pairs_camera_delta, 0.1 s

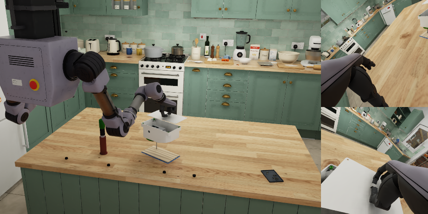R 42 56 1779, 4 93 38, 77 -27 58, 0, tips 15 36 108, 21 53 110, 5 45 63, -12 43 55, -28 40 51. L -601 -59 1908, -1 94 33, -60 26 -76, 96, tips 15 12 123, 26 -105 124, 5 -106 125, -16 -106 122, -40 -102 103. Base. Camera 901, 1 -94 -33

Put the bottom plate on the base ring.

R: position x=-3 y=+2 z=+2 thumb thumb_x=+2 thumb_y=+9 thumb_z=-4 index index_x=-1 index_y=-9 index_z=-6 middle middle_x=+0 middle_y=-1 middle_z=+1 ring ring_x=+0 ring_y=+0 ring_z=+0 little little_x=+0 little_y=-1 little_z=+0 | L: position x=+0 y=+0 z=+0
